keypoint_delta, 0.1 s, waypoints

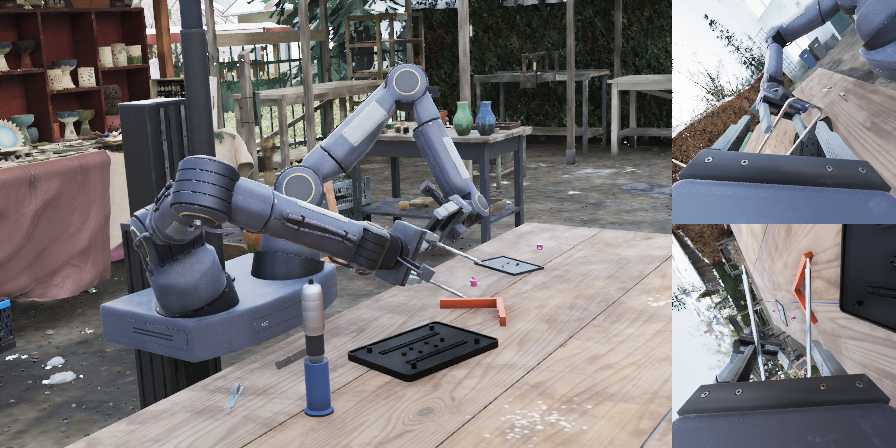R 145 428 1637, 51 33 80, -42 90 -11, 78. L 157 393 1708, -51 0 -86, -55 77 33, 94. Base. Camera 583, -1 21 98, 100 6 0

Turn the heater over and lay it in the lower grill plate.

R500511512507472482505431536 L500500500 B500500500
